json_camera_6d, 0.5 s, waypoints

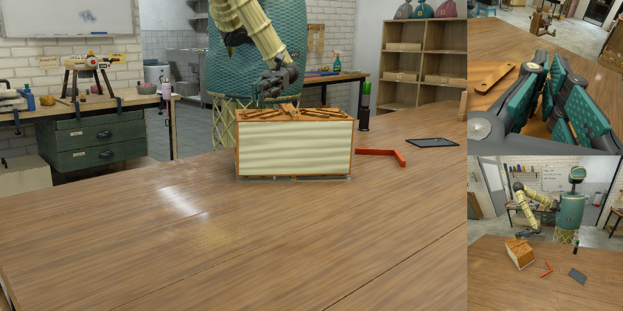R 71 -183 1164, -44 40 -80, -89 -10 44, 6. Base. Camera 387, -1 -96 -29
{"arm": {"position": [0.071, -0.183, 1.164], "rotation": [-0.097, -0.912, -0.399, -0.892, -0.098, 0.441], "gripper": 0.006}, "base": [0.000, 0.000, 0.000]}

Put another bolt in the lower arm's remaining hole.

{"arm": {"position": [0.072, -0.177, 1.164], "rotation": [-0.097, -0.912, -0.399, -0.892, -0.098, 0.441], "gripper": 0.000}, "base": [0.000, 0.000, 0.000]}
